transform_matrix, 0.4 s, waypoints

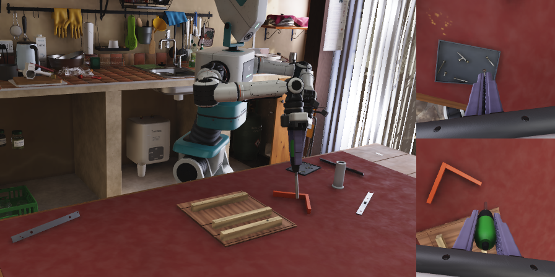R 444 -463 190, 18 -23 -96, 47 -84 29, 30. L 415 -20 73, 0 -29 -96, -7 -95 29, 2. Base. Camera 589 -1949 702, -29 91 -29, 95 31 5
right matrix: 0.866 0.467 0.178 0.444 0.498 -0.837 -0.228 -0.463 0.042 0.286 -0.957 0.190; gripper: 0.030
left matrix: 0.997 -0.074 0.002 0.415 -0.071 -0.955 -0.289 -0.020 0.023 0.288 -0.957 0.073; gripper: 0.002
base: 0.000 0.000 0.000

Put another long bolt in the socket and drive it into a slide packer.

right matrix: 0.800 0.573 0.179 0.466 0.598 -0.788 -0.150 -0.403 0.055 0.227 -0.972 0.202; gripper: 0.000
left matrix: 0.955 -0.297 0.006 0.417 -0.260 -0.845 -0.466 -0.031 0.144 0.444 -0.885 0.075; gripper: 0.004
